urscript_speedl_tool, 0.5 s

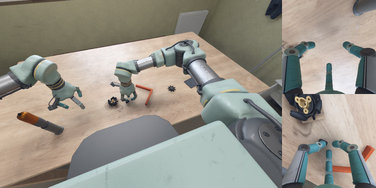R -78 560 358, 1 100 0, 70 -1 72, 21, tips 0 -18 147, 16 9 147, -16 9 147. L -354 478 275, 0 100 -1, -88 0 -47, 83, tips 0 50 147, 43 -25 146, -43 -24 146. Base. Camera 1347, 0 82 57, 100 0 0

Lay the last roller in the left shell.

speedl(in_tool([-0.003, -0.039, -0.007, 0.00, 0.00, 0.00]), a=5) # right
rq_move(214) # right
set_thumb([0.000, 0.000, 0.000]) # right
set_index([0.000, 0.000, 0.000]) # right
set_middle([0.000, 0.000, 0.000]) # right
speedl(in_tool([0.000, 0.000, 0.000, 0.00, 0.00, 0.00]), a=5) # left
rq_move(105) # left
set_thumb([0.000, 0.000, 0.000]) # left
set_index([0.000, 0.000, 0.000]) # left
set_middle([0.000, 0.000, 0.000]) # left
set_base([0.000, 0.000, 0.000])
